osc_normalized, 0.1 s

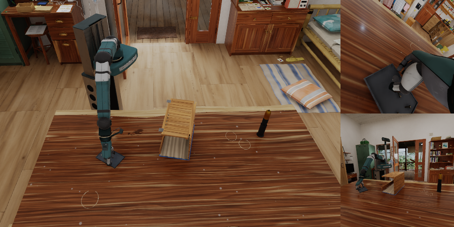R 446 -581 22, 7 13 -99, 37 -92 -10, 9, tips 17 30 105, 18 63 106, 6 44 72. Base. Camera 1177 -1239 1282, -34 64 -69, 88 48 1

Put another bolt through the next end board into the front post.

[-0.063, 0.007, 0.013, -0.064, -0.035, -0.009, 1.00, 0.004, 0.023, -0.006, 0.004, -0.020, -0.006, 0.000, 0.000, -0.012, 0.000, 0.000, 0.000]
